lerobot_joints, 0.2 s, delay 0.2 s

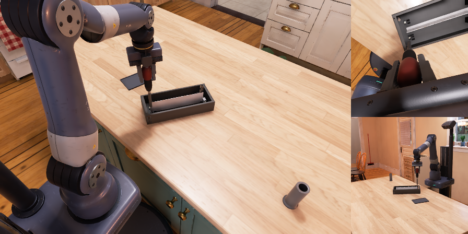R joints -11 19 90 -1 72 -37, 451 71 222, 0 -2 -100, 74 -67 1, 34. Torso joints 430. Base. Camera -71 -369 748, 58 35 -74, 53 -85 0
{"j1.pos": -10.6, "j2.pos": 18.7, "j3.pos": 89.6, "j4.pos": -0.6, "j5.pos": 72.0, "j6.pos": -36.9, "grip.pos": 31, "t1.pos": 430.0, "forward.pos": 0.0, "left.pos": 0.0, "turn_left.pos": 0.0}

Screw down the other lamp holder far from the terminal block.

{"j1.pos": -10.9, "j2.pos": 20.3, "j3.pos": 91.9, "j4.pos": -0.6, "j5.pos": 68.0, "j6.pos": -36.6, "grip.pos": 0, "t1.pos": 430.1, "forward.pos": 0.0, "left.pos": -0.1, "turn_left.pos": 0.0}
